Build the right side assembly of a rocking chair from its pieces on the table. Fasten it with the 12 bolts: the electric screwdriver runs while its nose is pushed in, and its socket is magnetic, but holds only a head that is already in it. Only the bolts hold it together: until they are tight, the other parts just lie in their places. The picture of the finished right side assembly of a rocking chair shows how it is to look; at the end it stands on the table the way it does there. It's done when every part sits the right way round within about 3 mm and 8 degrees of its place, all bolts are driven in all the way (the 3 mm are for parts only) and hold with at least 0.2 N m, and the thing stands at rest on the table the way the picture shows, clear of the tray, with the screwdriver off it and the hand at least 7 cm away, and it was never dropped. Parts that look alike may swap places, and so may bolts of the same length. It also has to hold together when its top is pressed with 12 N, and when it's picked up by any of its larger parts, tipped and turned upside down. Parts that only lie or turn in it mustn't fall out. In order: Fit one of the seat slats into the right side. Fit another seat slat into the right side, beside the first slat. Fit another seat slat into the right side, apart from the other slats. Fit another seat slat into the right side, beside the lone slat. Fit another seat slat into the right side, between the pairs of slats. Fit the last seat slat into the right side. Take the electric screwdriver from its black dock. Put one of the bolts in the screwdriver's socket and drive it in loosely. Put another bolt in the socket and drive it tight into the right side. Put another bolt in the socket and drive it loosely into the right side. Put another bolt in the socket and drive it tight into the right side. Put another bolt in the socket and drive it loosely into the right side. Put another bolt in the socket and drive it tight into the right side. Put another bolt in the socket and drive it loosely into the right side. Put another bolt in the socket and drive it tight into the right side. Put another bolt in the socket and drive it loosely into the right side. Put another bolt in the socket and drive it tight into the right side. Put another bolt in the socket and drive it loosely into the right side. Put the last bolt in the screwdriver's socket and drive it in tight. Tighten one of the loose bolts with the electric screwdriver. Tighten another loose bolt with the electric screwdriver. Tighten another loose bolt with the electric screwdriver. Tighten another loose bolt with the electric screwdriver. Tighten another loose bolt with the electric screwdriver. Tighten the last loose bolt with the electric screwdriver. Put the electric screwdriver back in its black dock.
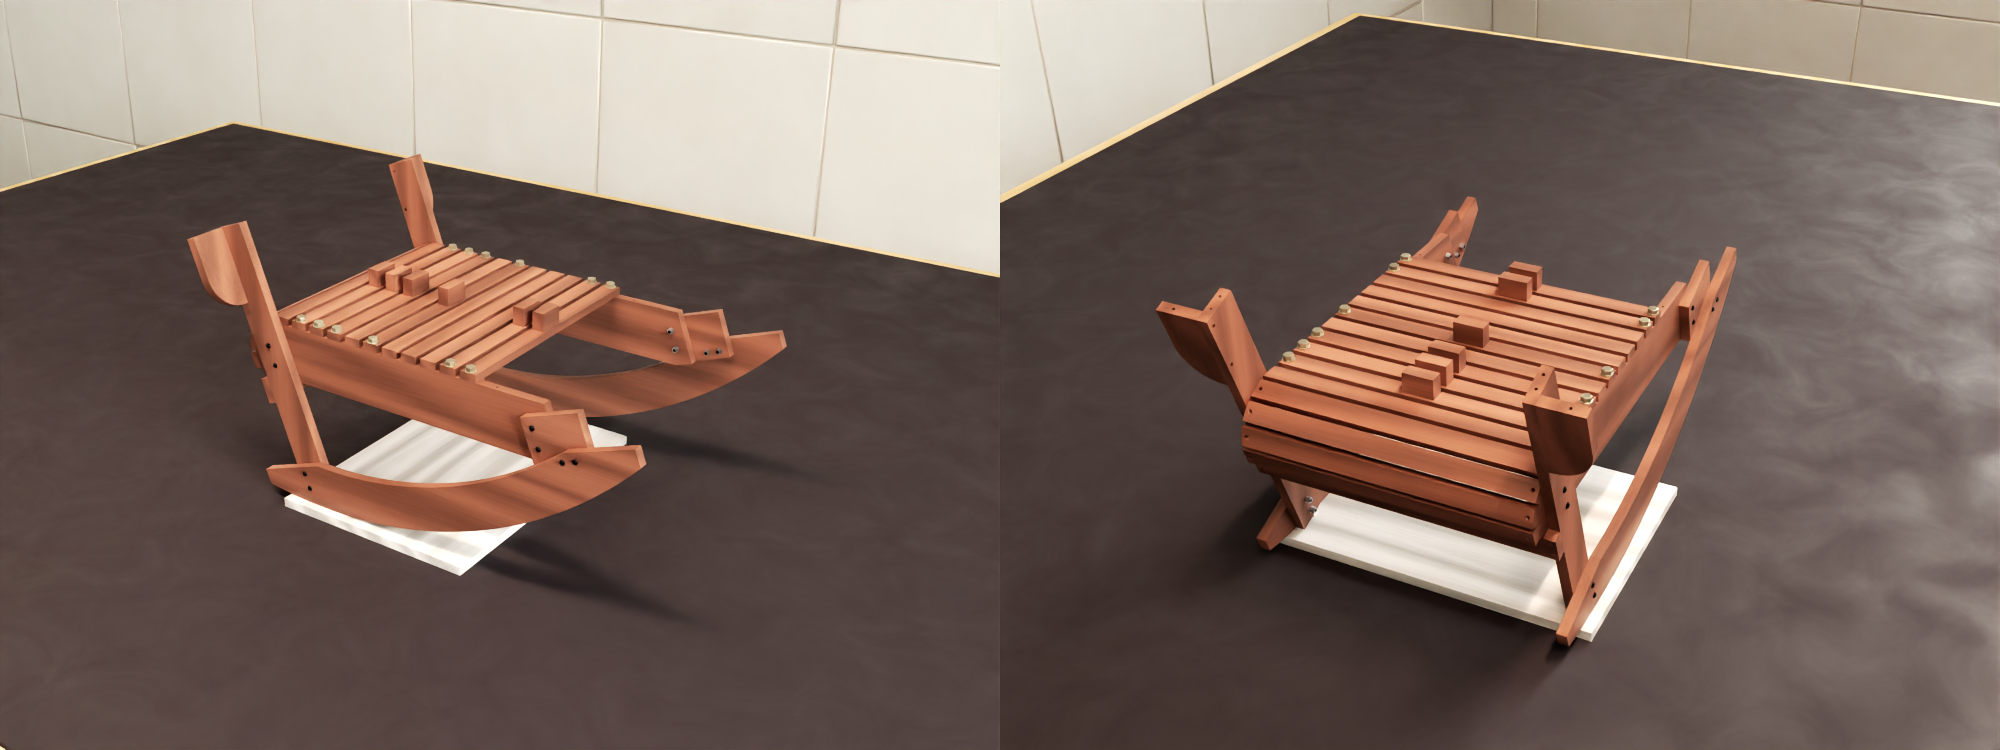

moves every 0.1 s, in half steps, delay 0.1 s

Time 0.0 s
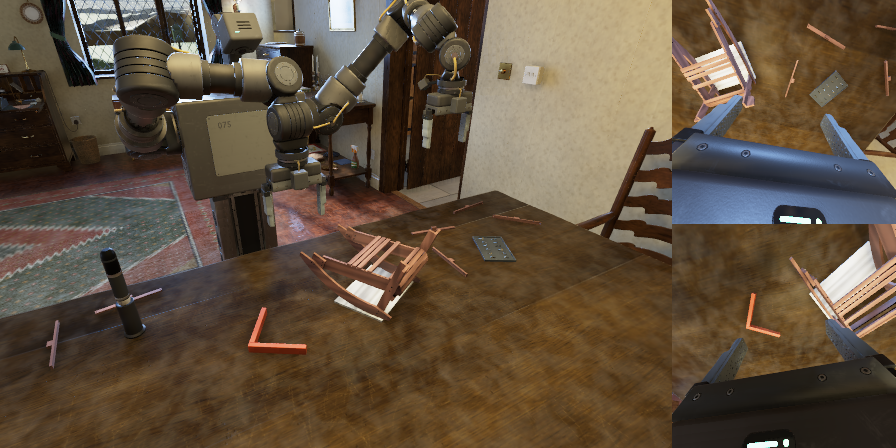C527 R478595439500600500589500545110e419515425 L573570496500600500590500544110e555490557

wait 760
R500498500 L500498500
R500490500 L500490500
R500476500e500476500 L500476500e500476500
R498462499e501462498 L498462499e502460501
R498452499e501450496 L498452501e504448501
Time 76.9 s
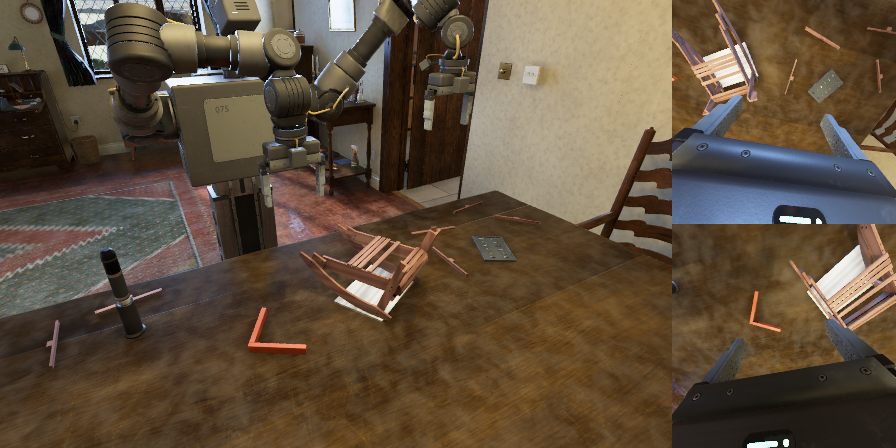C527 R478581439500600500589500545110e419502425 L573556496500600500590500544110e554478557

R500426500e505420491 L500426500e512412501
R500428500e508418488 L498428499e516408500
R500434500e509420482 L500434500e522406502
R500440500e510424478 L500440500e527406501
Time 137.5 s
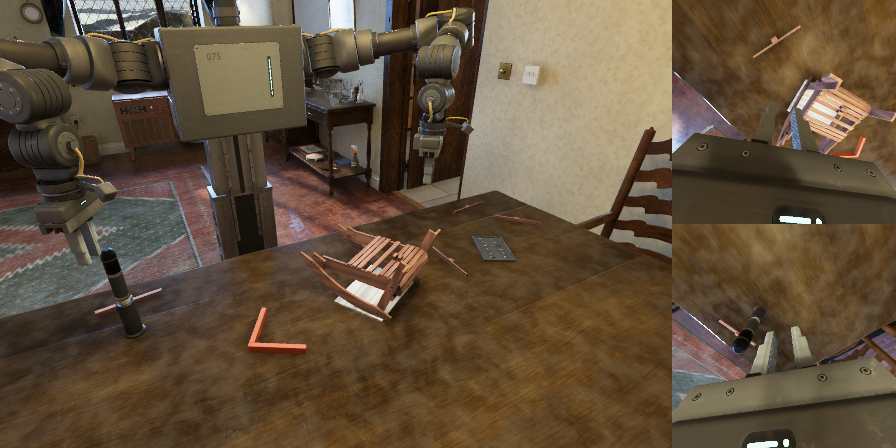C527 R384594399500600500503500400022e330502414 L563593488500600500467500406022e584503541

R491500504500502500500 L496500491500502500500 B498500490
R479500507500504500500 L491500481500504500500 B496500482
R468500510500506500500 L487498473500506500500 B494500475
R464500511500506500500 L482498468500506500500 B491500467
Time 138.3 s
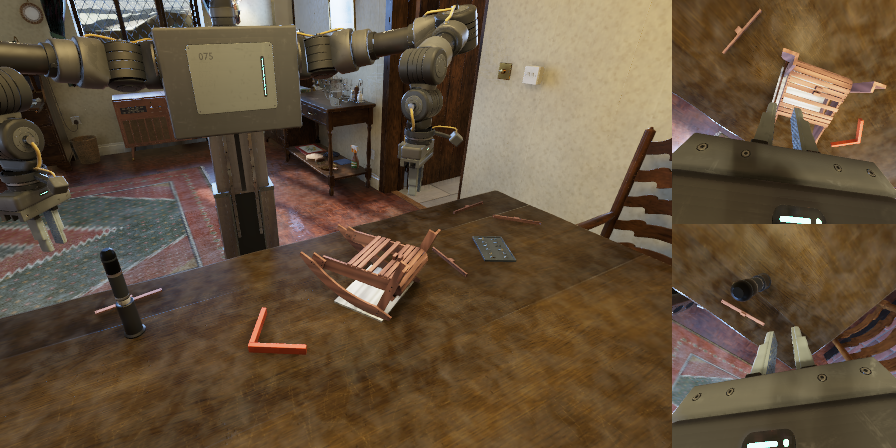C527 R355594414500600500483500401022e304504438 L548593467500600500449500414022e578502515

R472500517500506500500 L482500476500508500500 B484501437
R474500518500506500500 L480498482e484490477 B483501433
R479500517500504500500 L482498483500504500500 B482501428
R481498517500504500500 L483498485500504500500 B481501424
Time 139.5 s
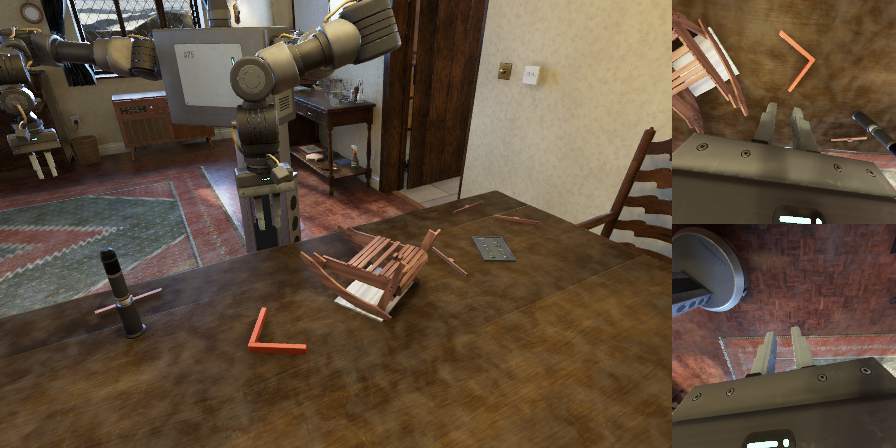C527 R284594520500600500420500440022e262509573 L460593426500600500404500472022e514500444

L502500501500500500500 B479502415
R504498495500498500500 L506500502 B479502418
R503498490 L510500501500498500500 B480502421
R504498487500498500500 L515500498500498500500 B481502425
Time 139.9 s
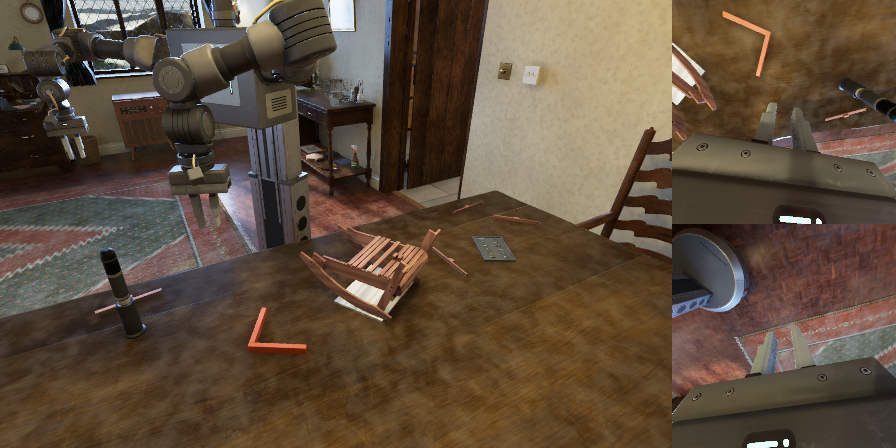C527 R280594565500600500408500462022e273509621 L428593430500600500400500497022e484500433

R503500482500496500500 L519500497500496500500 B483502430
R502500480 L520500495500496500500 B483502433
R500500477502496501500 L522500496500496500500 B484501439
R498498477502496501500 L524500496500496500500 B486501445
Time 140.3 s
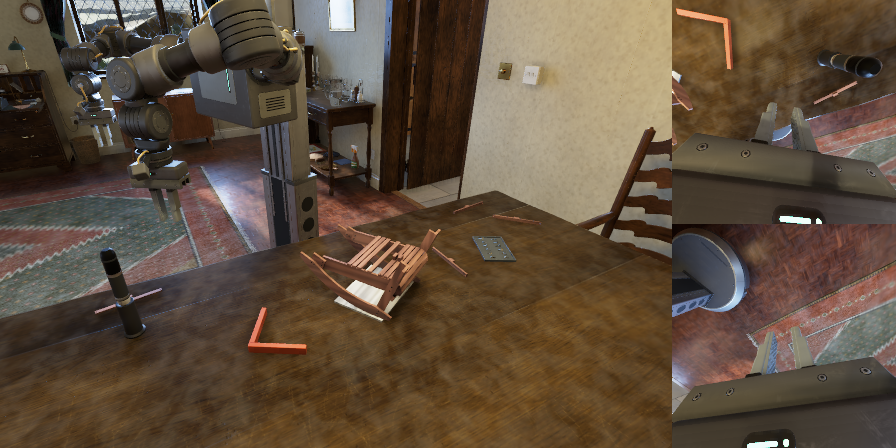C527 R286594599500600500402500480022e289508656 L405593438500600500401500516022e461501430

R499498473500494500500 L527500493500494500500 B487501449
R497500472 L526500491 B489501455
R495500472499494502500 L526500491500496500500 B491501461
R494500469499494502500 L529500492500494500500 B493501469
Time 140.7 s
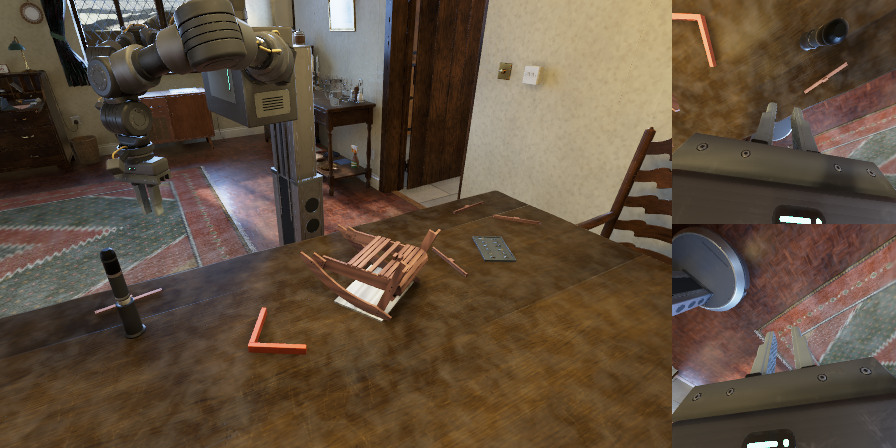C527 R293594617500600500400500490022e303506675 L394593445500600500404501526022e447501430

R493500465500494500500 L532502488500492500500 B494501475
R491498464500494500500e483486464 L533502486500492500500 B496501483
R492498462500492500500 L533500486500494500500 B498501490
R492498462500492500500 L535500487502494501500 B498501498
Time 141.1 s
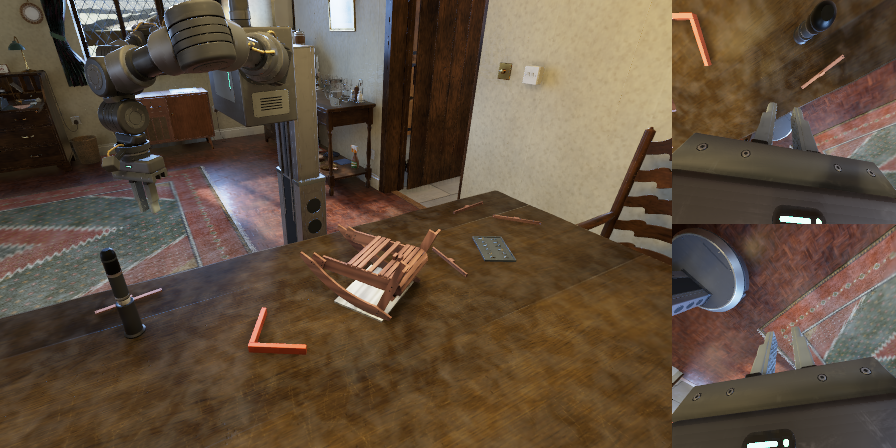C527 R297594625500600500400500495022e309505680 L391593449500600500405500530022e444502430

R492500460500492500500 L537502487502492501500 B493501508
R491500458500492500500 L543500487500490500500 B484500520
R493498450500490500500 L556498487500490500500 B475500534
R500494442499488502500 L570496488499488502500 B466499547
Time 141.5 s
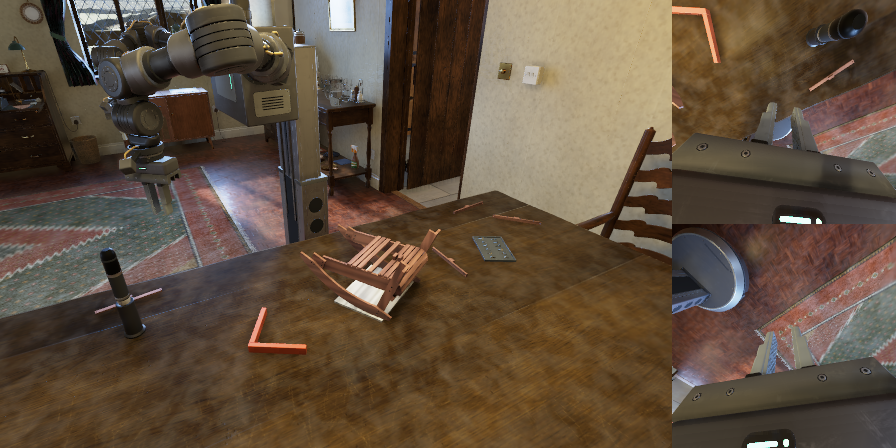C527 R296595617500600500401500488022e307503672 L402593447501600500403500524022e457503431

R503494438499488502500 L572498489499488502500 B458498559
R505496439499488502500 L567500490500488500500 B451497568
R504498447500490500500 L555500495500490500500 B446496574
R504500462500492500500e498490454 L543498502498492499500 B441496578
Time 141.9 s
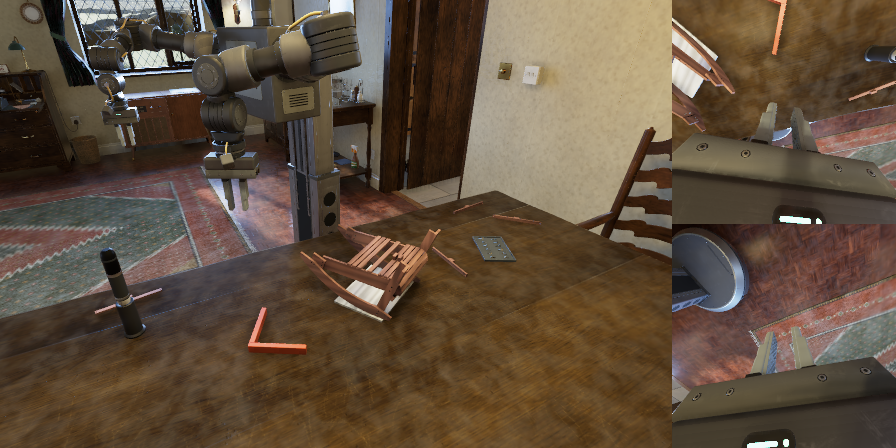C527 R306594596500600500405500469022e308502649 L443593450500600500400500505022e508506447

R504500472500494500500 L534498505498494499500 B436495583
R507498483498496501500 L526496509500496500500 B435494584
R508498486498496499500 L521496508 B434494587
R505500491 L509498505500498500500 B434494583
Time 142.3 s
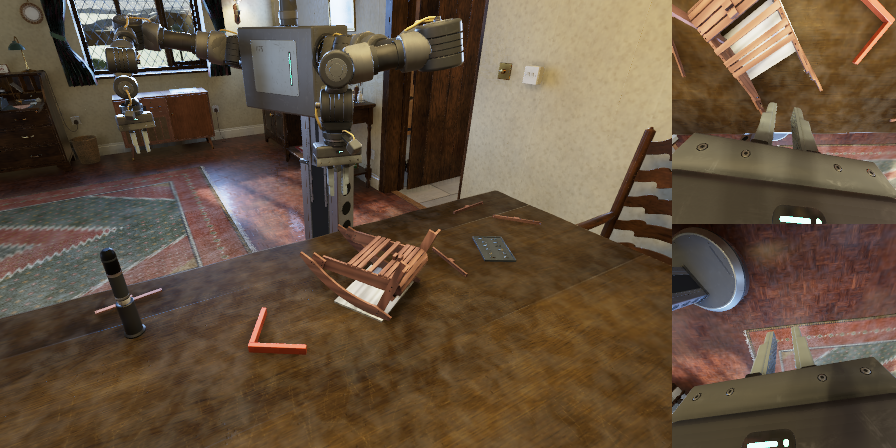C527 R330594573500600501417500444022e320501625 L501593470500600500403500477022e566509485

R496502501500500500500 L496500501 B435494581
R490502512 L486498498501502498500 B439494575
R484500518500504500500 L477498494501504498500 B444495568
R479502523500506500500 L468498487500506500500e475484476 B449496560
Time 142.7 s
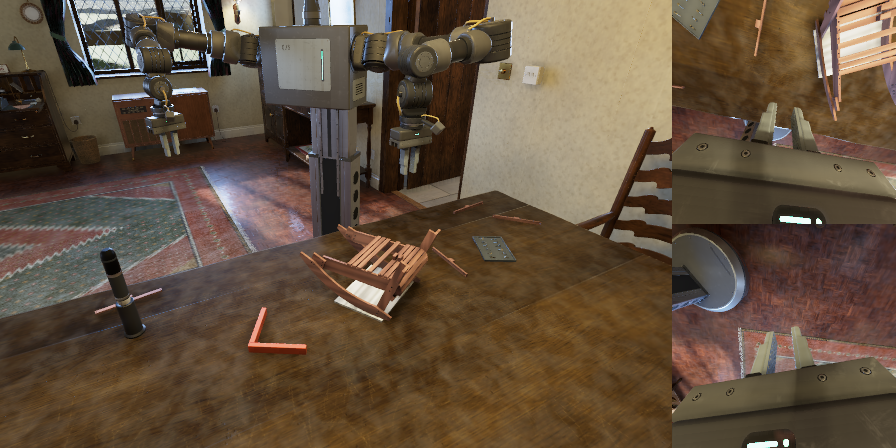C527 R364594562500600500436500423022e336501611 L557593511500600500413500451022e609509535

R474504526500506500500 L463500483500506500500 B455496553
R471504529500506500500 L462500479500508500500 B463497544
R470502531501508498500 L461500477501508498500 B471498533
R466502534501510498500 L454500471500510500500 B480498521
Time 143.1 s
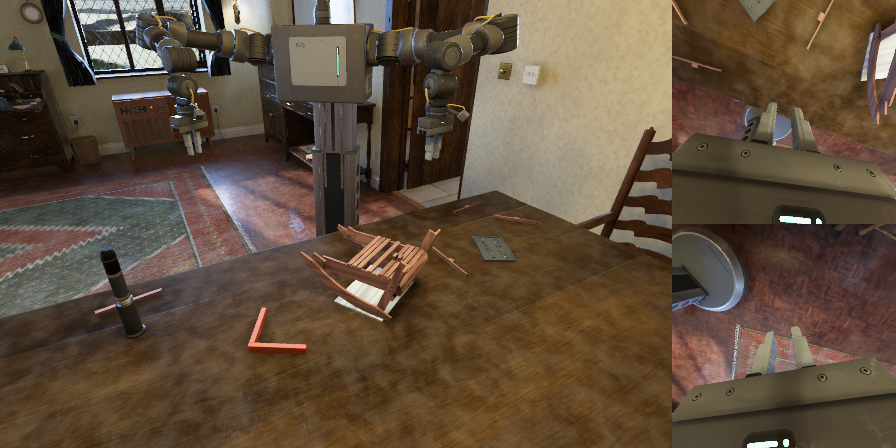C527 R380594566499600500446500416022e346501609 L578593539500600500419500441022e627506569

R459504536500510500500 L449500467500510500500 B489498512
R461504535500510500500 L453500468500510500500 B499498507
R475502522 L469500477 B510499513
R499502498 L497502495500500500500e496492499 B521499529
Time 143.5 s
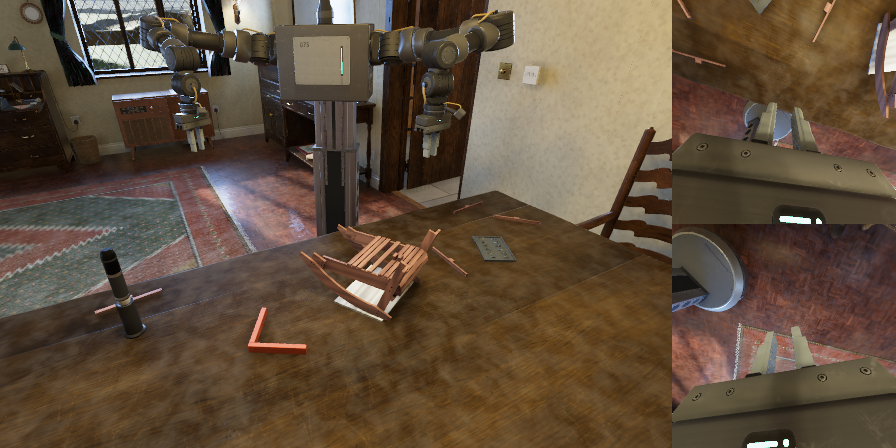C527 R377594575500600499444499417022e343502619 L575593542500600500417500444022e624504570

R524500465502494501500 L533504515500492500500 B531500546
R547500445502488501500 L556506528502488501500 B540501560
R554498442502486501500 L559506535502486501500 B547502570
R548498455499488502500 L546504538500488500500 B553503577
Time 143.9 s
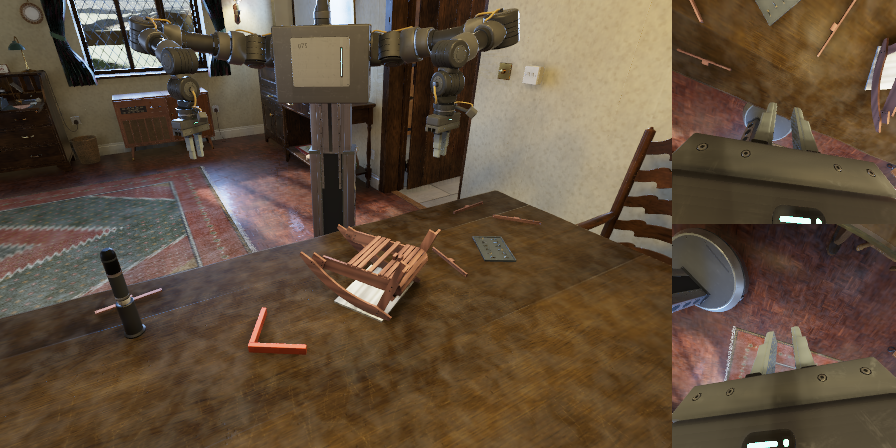C527 R384594555500600500451500413022e349502589 L583592541501600500424500436022e633504576

R533500470499490502500 L531500536500490500500 B558504583
R524500482500492500500 L519498530500494500500 B561505586
R518500486 L514500518500496500500 B560505585
L509502507 B558505581
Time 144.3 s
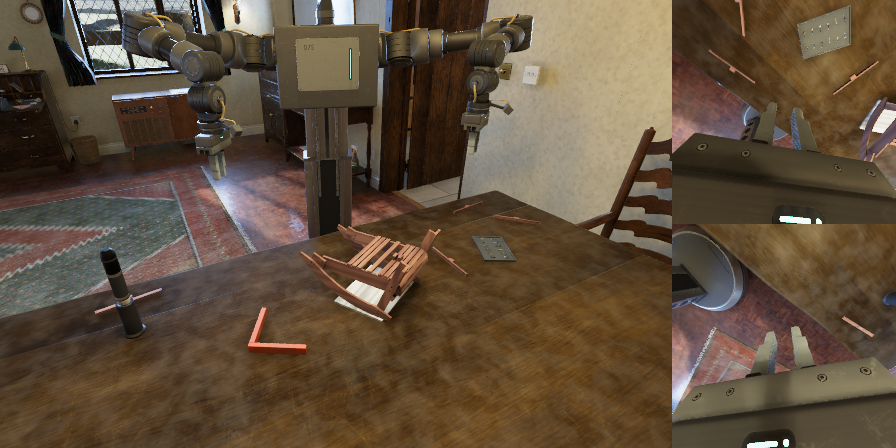C527 R421594500500600500482500402022e374501529 L615592549500600500448500415022e650507595

R499498504 L502502494500502500500 B553505573
R484498514498504499500 L494498486500504500500 B548504565
R468498518498508499500 L486498475500506500500 B540503554
R455498519500510500500e464496519 L482496462500508500500 B531503540
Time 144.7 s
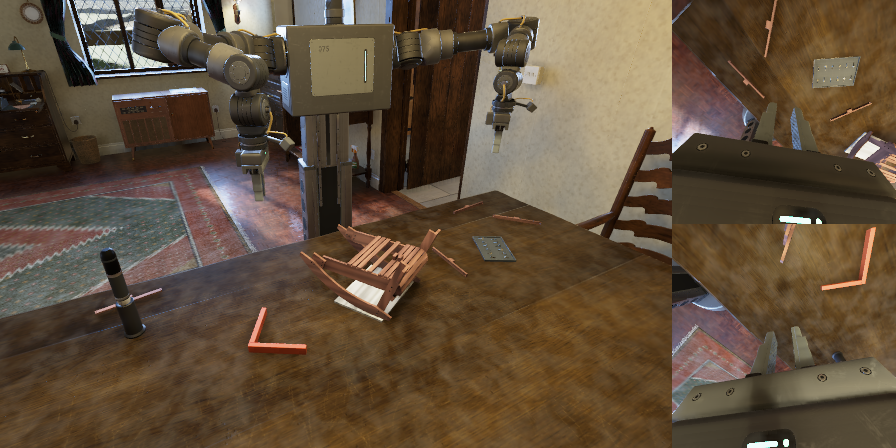C527 R455594465500600500503500400022e402502485 L634593554500600500466500406022e659507606

R447498520500510500500 L480496453500510500500 B520502527
R437498524500512500500 L478496446500512500500 B509502510
R433498525500514500500 L476496444499514498500
R438498522499512498500 L474496451499512498500e489482437
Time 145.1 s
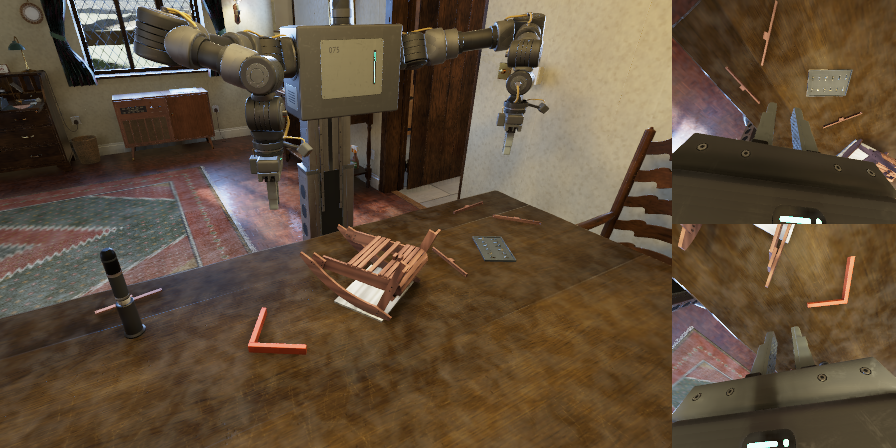C527 R462594456499600500504500400022e408502472 L639593547499600501468500405022e661505601

R461500514 L482498468498508499500
R484500504500502500500 L494500484
R502500501 L504502495
hold
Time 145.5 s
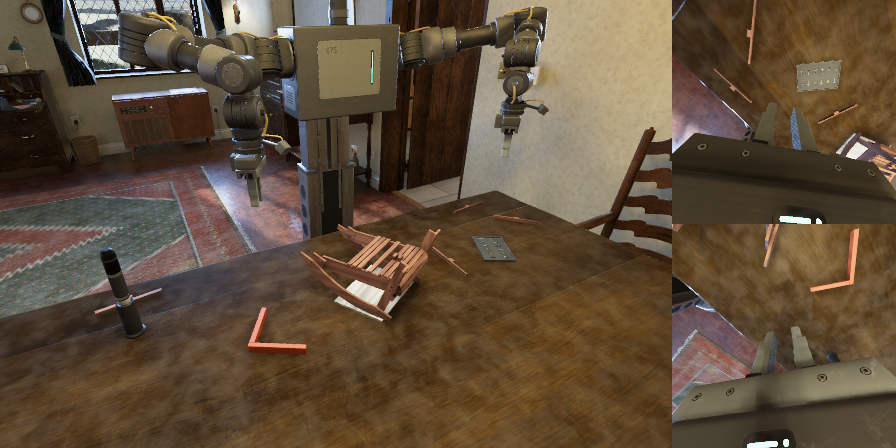C527 R451594460501600500498500400022e398503477 L635592540501600500462500408022e659503591

hold
hold
hold
R501500498
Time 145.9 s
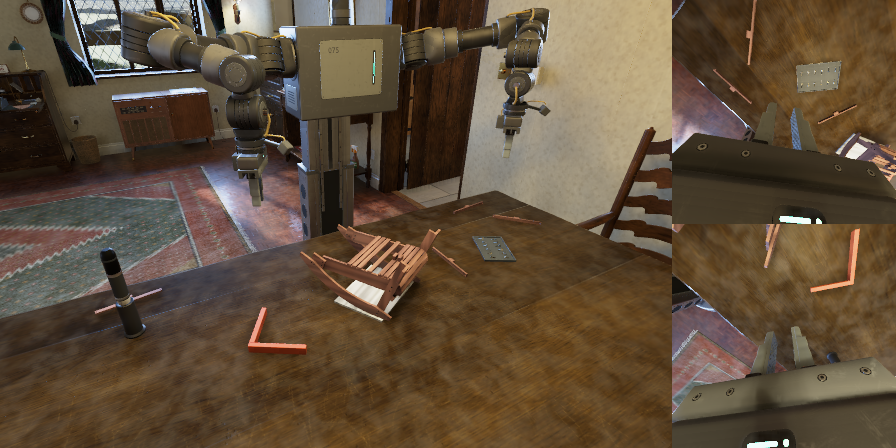C527 R452594460500600500498500400022e398503477 L636593540500600500462500408022e659503591

R502500499 B500500500
hold
hold
hold
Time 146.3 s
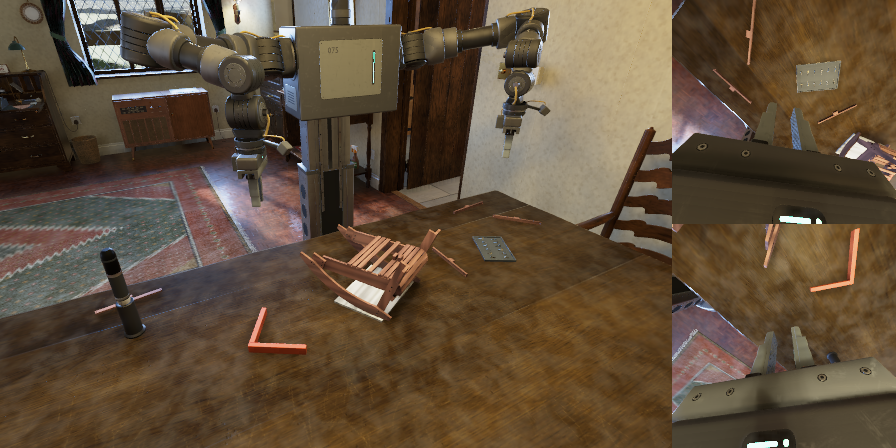C527 R452594460500600500498500400022e398503477 L636593539500600500462500408022e659503591

R498500501
hold
hold
hold
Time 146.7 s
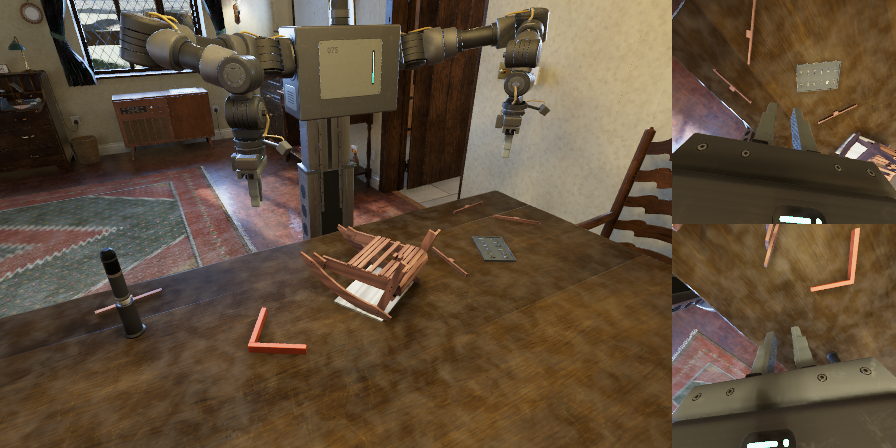C527 R452594460500600500498500400022e398503477 L635593539500600500462500408022e659503591

hold
hold
hold
hold
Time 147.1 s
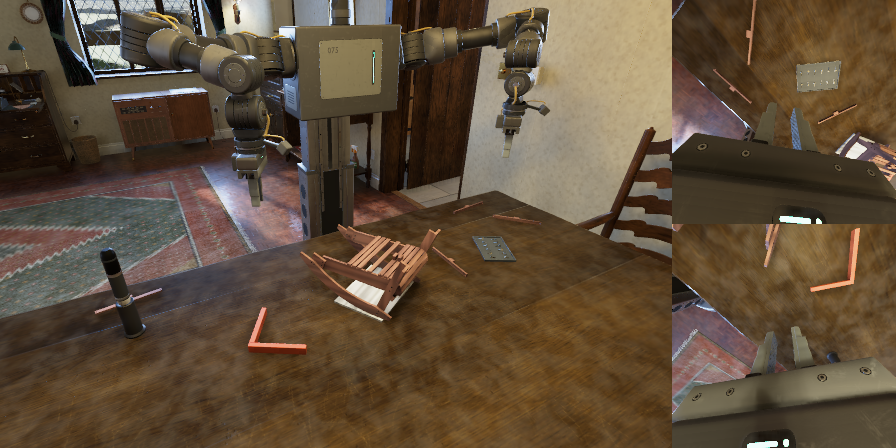C527 R452594460500600500498500400022e398503477 L635593540500600500462500408022e659503591

hold
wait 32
L499502502
L505516505
L511534513
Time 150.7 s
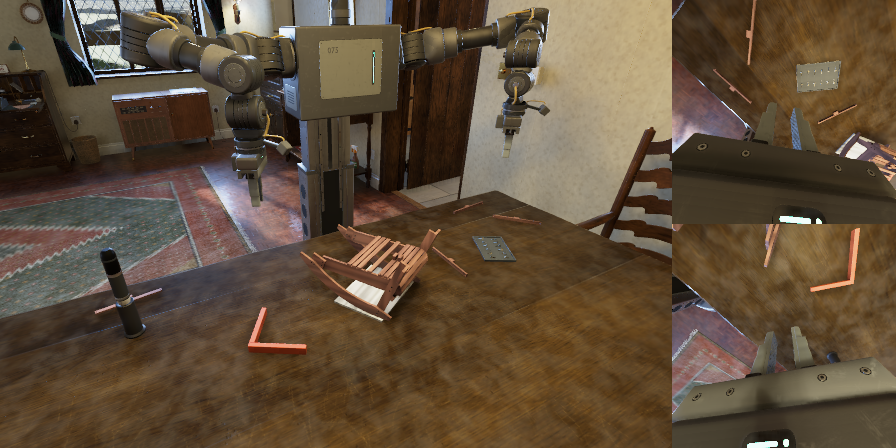C527 R452594460500600500498500400022e398503477 L635593540500600500462500408022e659503591

L522558525
L531576536500502500500
L536590543
L533592545500502500500
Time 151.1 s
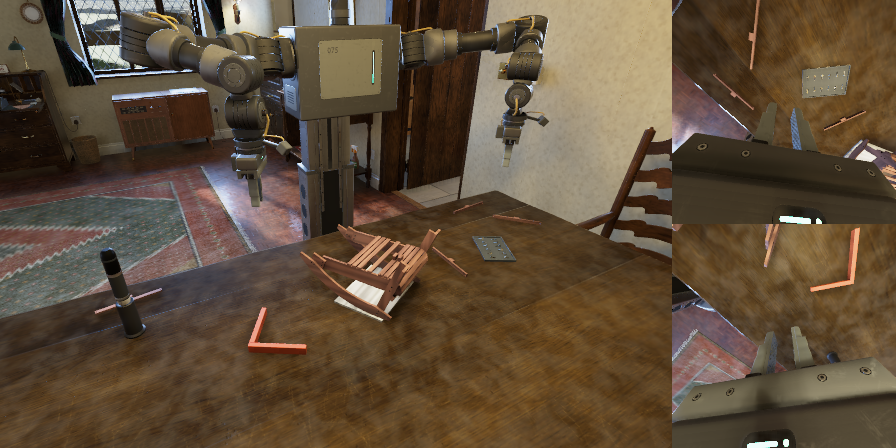C527 R452594460500600500498500400022e398503477 L639604544500600500462500408022e661509595

L533596545
L534594543498502499500e503556532
Re500500500 L534596543e501560534
L532594542500502500500
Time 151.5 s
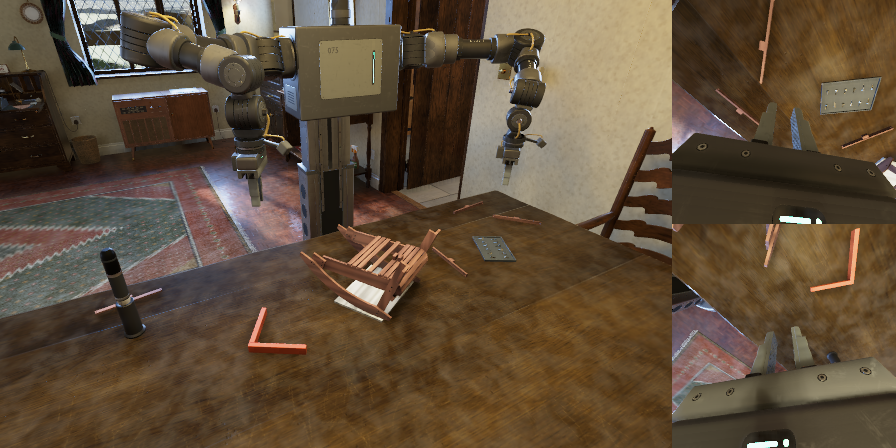C527 R452594460500600500498500400022e398504477 L646624553500600500460500408022e662520601

L532592542
L530592540
L523584529
L514574516499502498500
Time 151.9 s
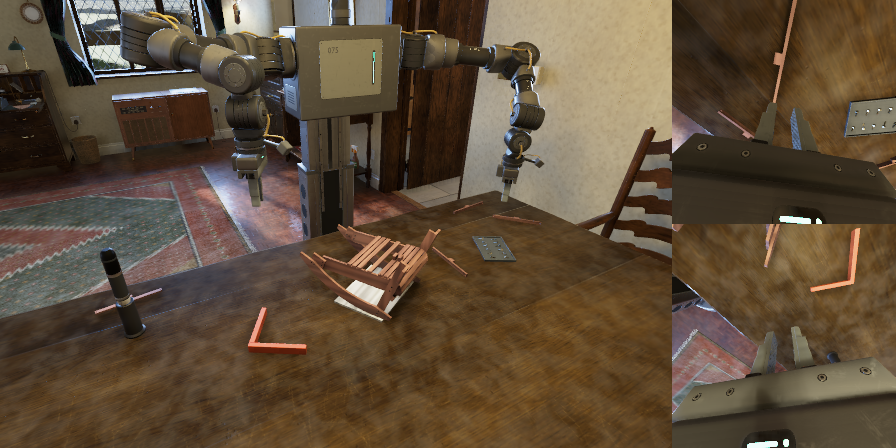C527 R452594460500600500498500400022e398503477 L652641561499600501459501409022e662530604

L505558505
L502542501
L501522498
hold
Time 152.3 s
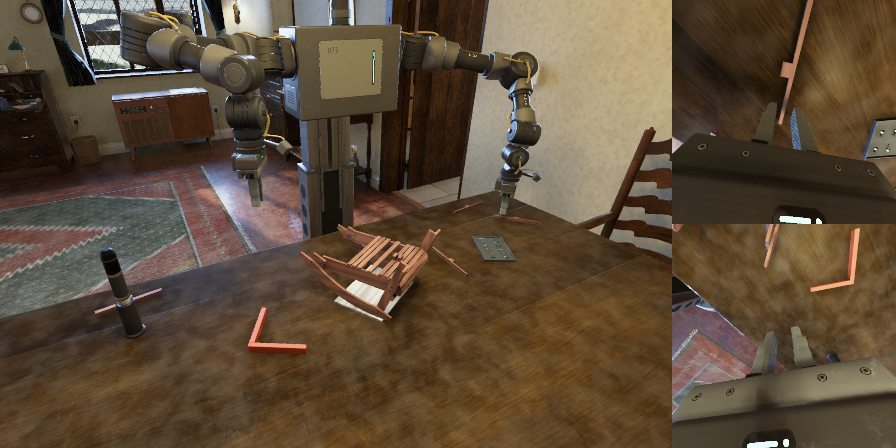C527 R452594460500600500498500400022e398503477 L655656564500600501459501409022e660537601

hold
hold
hold
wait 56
L502504501499498502500
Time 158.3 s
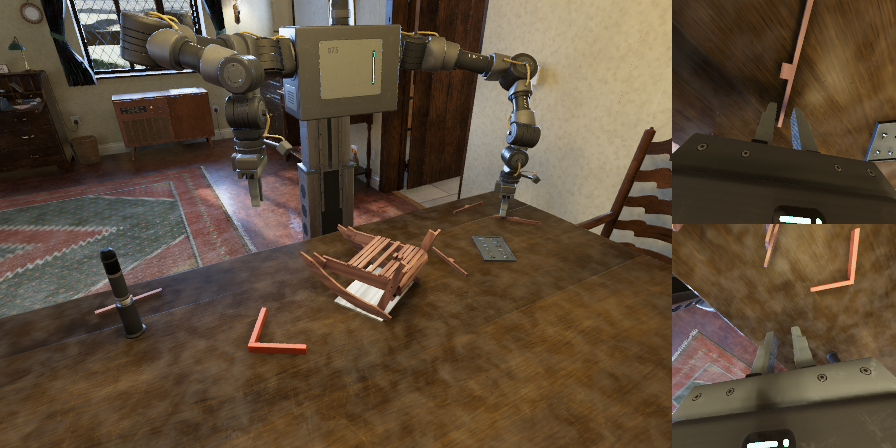C527 R452594460500600500498500400022e398503477 L655657564500600500459500409022e660538601

L504510499
L504514499
L501514498
L501512498
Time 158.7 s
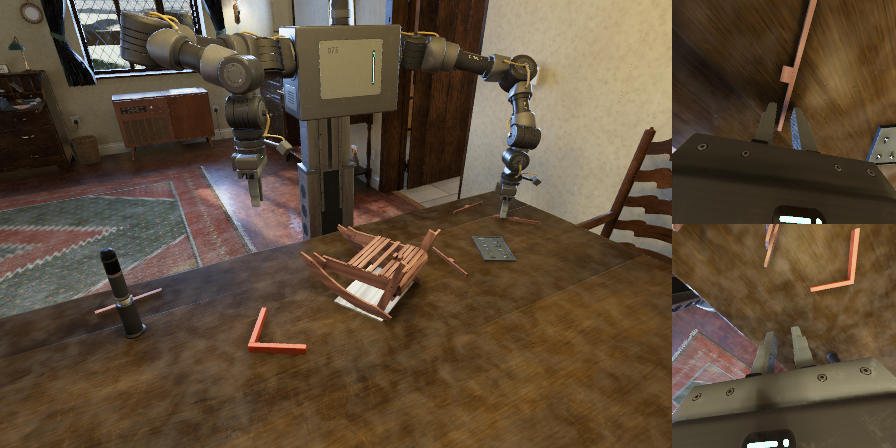C527 R452594460500600500498500400022e398503477 L656659564500600500459500409022e660539600

L500510500
L500506500
L500504500500498500478
hold
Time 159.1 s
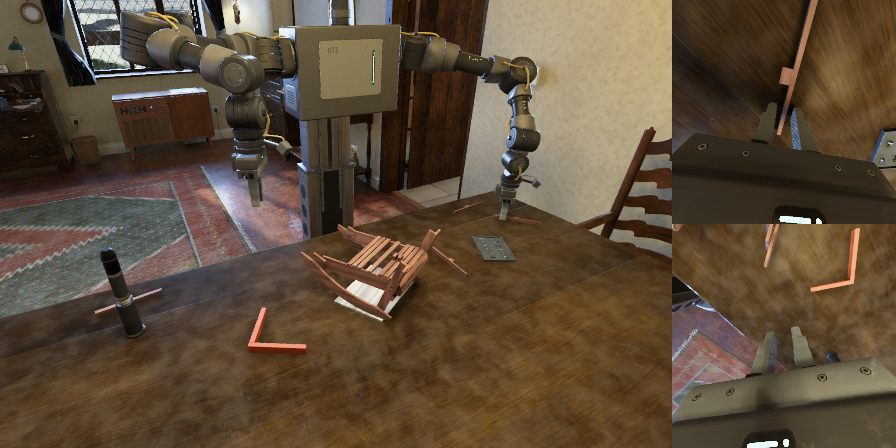C527 R452594460500600500498500400022e398503477 L656661563500600500459500409022e660540599

hold
hold
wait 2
L500498500
L500484500
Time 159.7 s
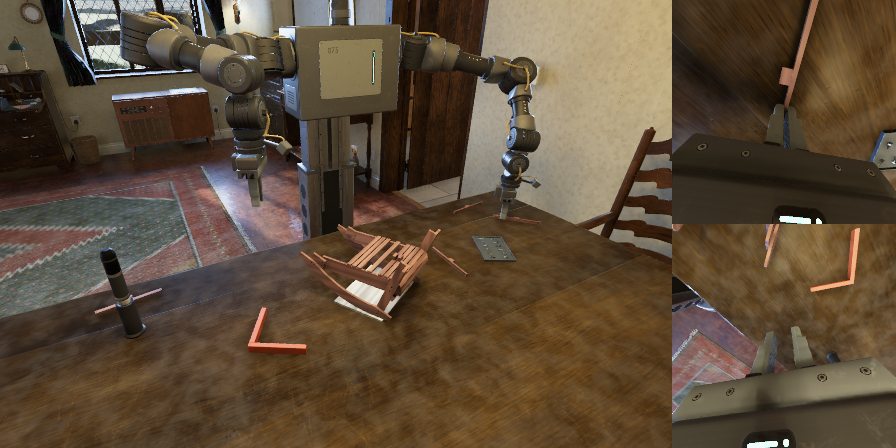C527 R452594460500600500498500400022e398503477 L656661563499600500460500408004e660541599

L498470499
L484462491501494502500
L466460480500486506500
L444460463501474511500
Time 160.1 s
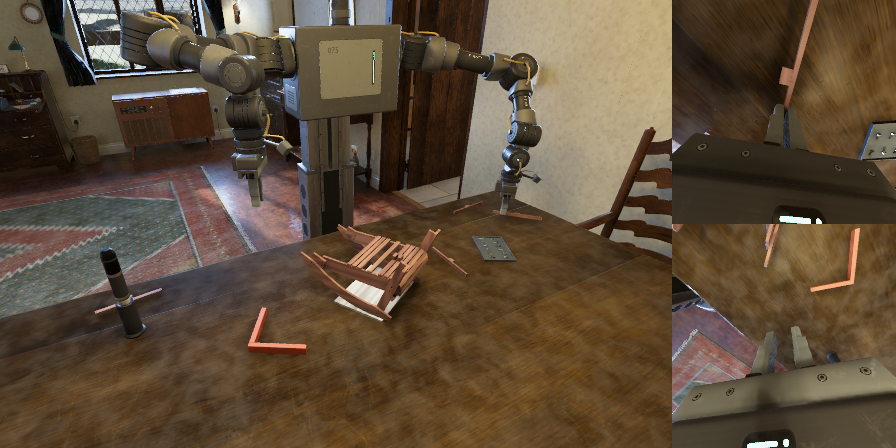C527 R452594460500600500498500400022e398503477 L654655562499600500463500407004e660538601

L427460450503466513500
L416458443504462516500
L414460443506462516500
L414460443508462517500
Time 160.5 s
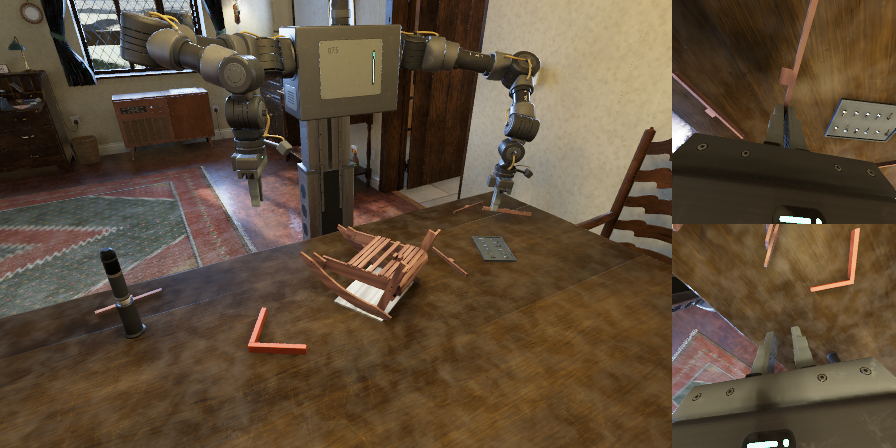C527 R452594460500600500498500400022e398503477 L639646552489599500486499401004e660536597

R502500501500500500512 L414458443508462517500
R516498496501500496500 L417458441508460517500e491494450
R532498490500500494500 L415458441508460517500
R559494483499500489500 L415458439510462517500
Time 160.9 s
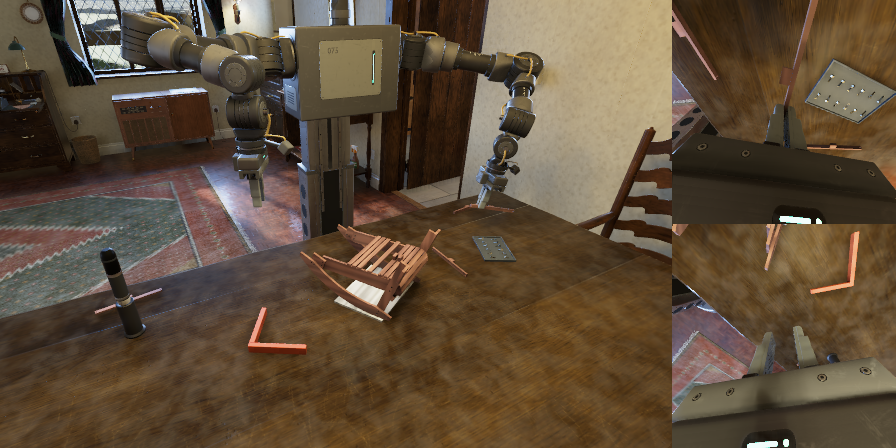C527 R454594459502600500498500400033e399503477 L621638540478597501514504401004e659536587

R583492480499500483500 L415456439512462516500
R599488480500500479500 L415456441512462516500
R602486485500500477500 L416454443514462516500
R607484490499500475500e538500482 L416454443514464516500e478496444
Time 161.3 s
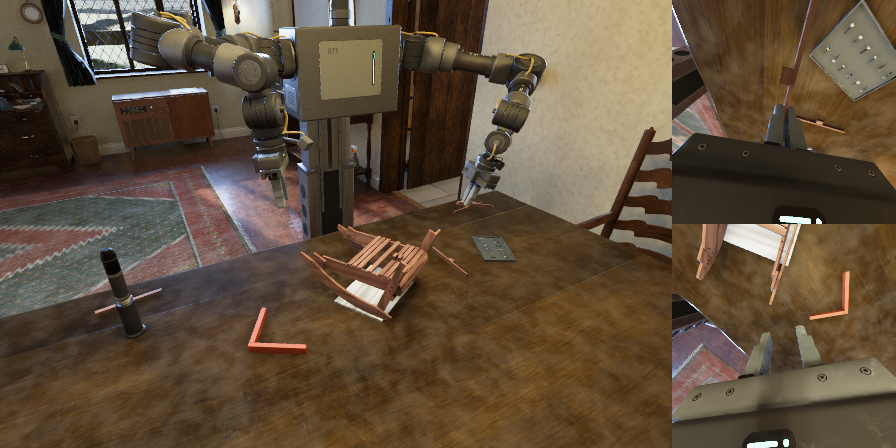C527 R471592455513599499498500400034e406504473 L604629528467594501539515409004e655536576

R609484497499500473500 L415454441514464516500
R605482511498500468500 L413458440516464517500
R599480524499500466500 L415462441518464516500
R592480542499500466500 L415460441518464516500
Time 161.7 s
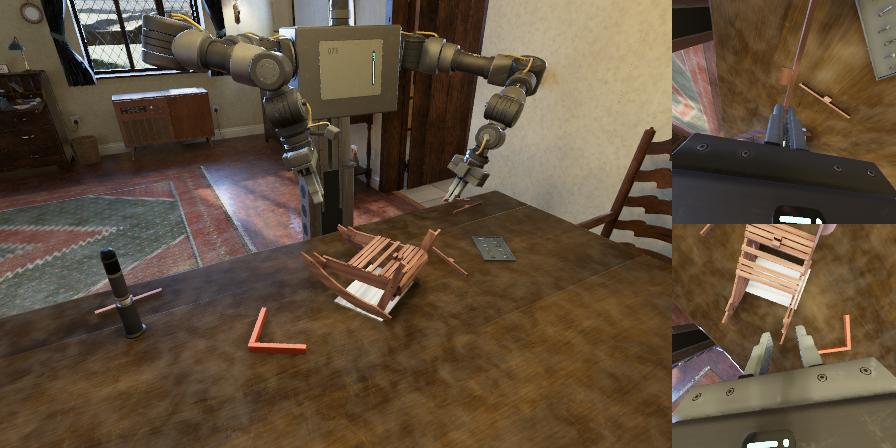C527 R493589456532595499498500400034e413505470 L586620516456590502558530425004e650536564

R586480557499500466500e501520496 L414456443518464516500e465500447
R574482571500500469500 L416456443520466516500
R565482580500500471500 L417456441520466516500
R554486588499500473500 L416460443520468516500
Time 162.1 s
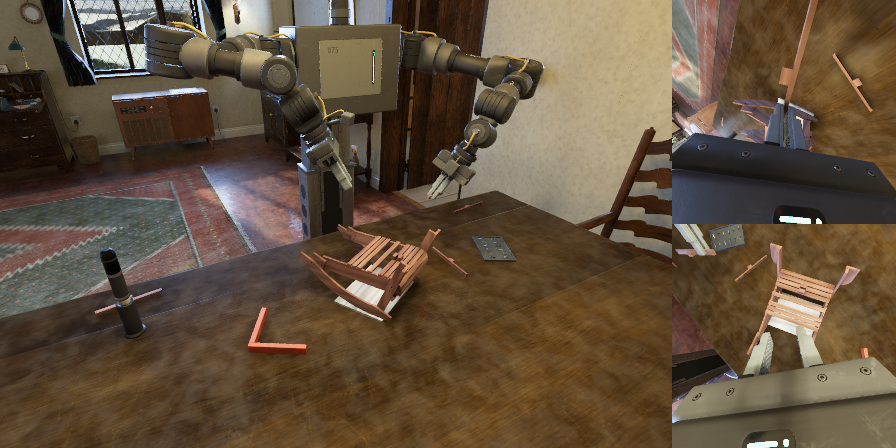C527 R510585468552585499498500400034e414509469 L569611504446584502570547447004e642536552

R549486591499500475500 L412458442523468515500
R543486591500500477500e517522492 L414456443525468515500
R540488588502500478500 L416456443525468515500
R537500567500500484500 L421458447523470515500
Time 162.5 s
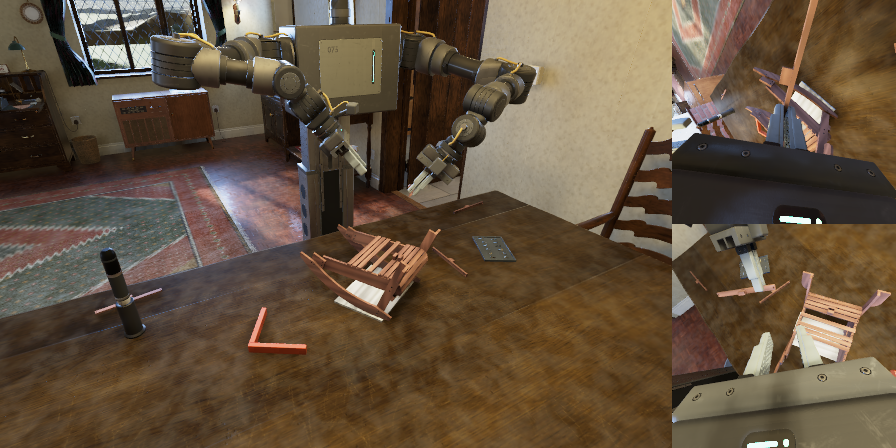C527 R519582484564577498497499400034e417514467 L553603494438578503574560469004e632538541

R538516544501500490500 L426462452523474515500
R534522520 L444470462518480511500
R527524508e527522493 L462480473512486508500
R516514502 L479490486505492504500
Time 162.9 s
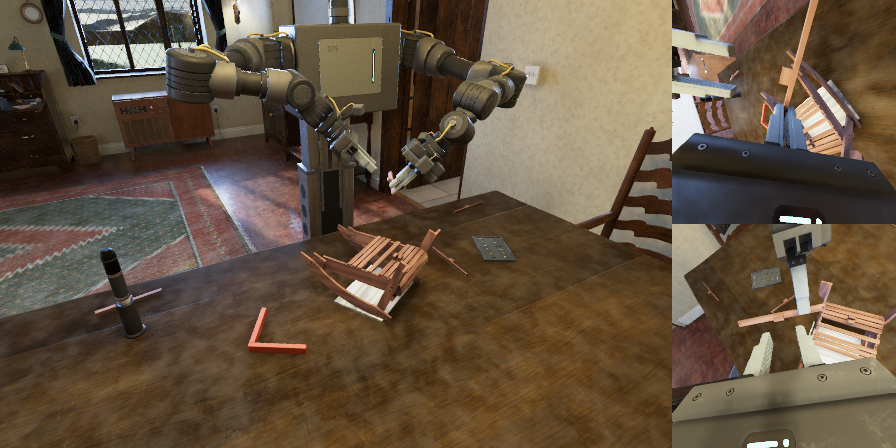C527 R527585494570571498497500400034e424520465 L537595483430571502571570495004e622539533

hold
R499502502 L499502502
R500498500499500498500 L502498501500500500500
hold
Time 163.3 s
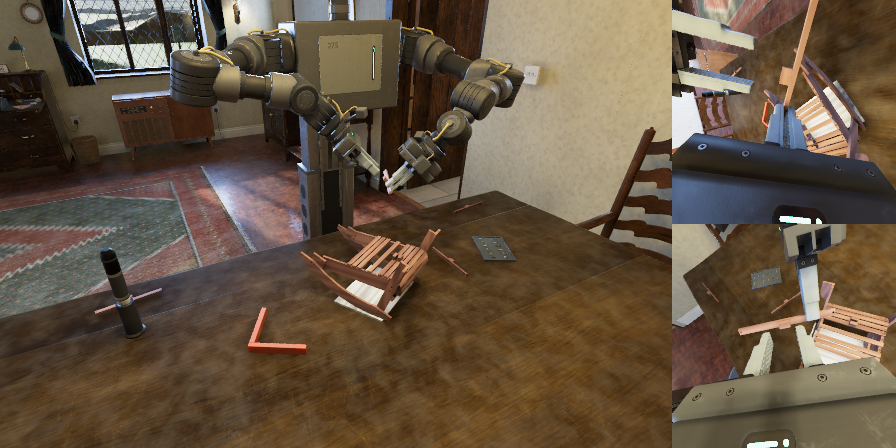C527 R528586494570571498497500400034e426522464 L535595482429571502571571498004e619539532

hold
hold
R500500500
hold
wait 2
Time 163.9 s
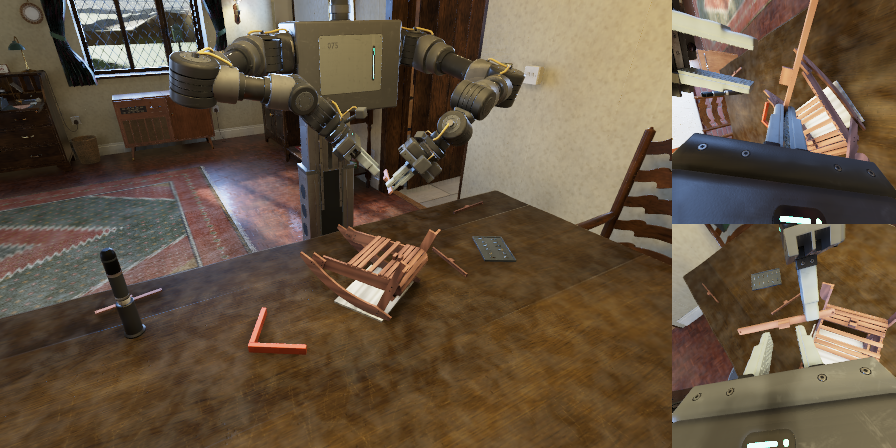C527 R528586494571570498497500400034e425523465 L536595482429571502571571498004e619539532

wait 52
R508508500
R519520497
R528526497
R528524497
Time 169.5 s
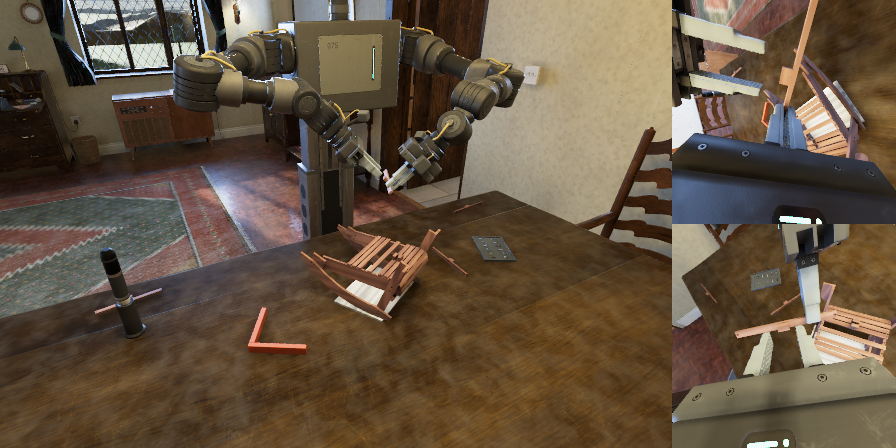C527 R531589494571570498497500400034e427524464 L536595482429571502571571498004e619539532

R523520500
R517516499
R508510500
R504504501499500502466
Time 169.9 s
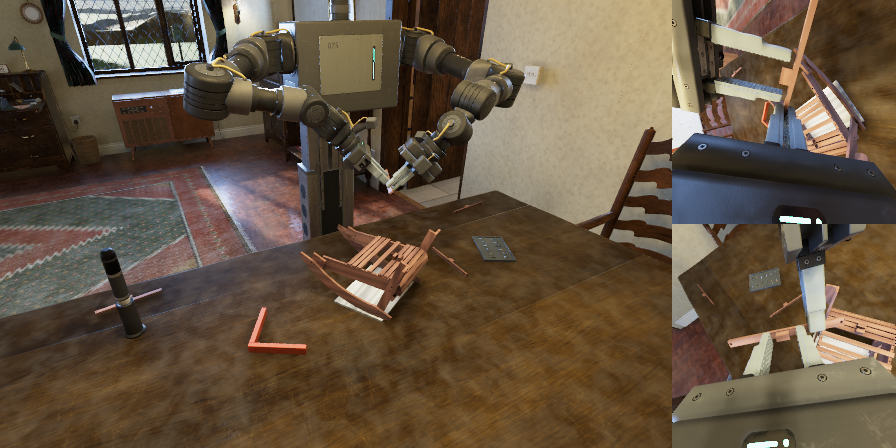C527 R535593493571571498497500400034e432529464 L536595482429571502571571498004e619539532

hold
R500500500
hold
hold
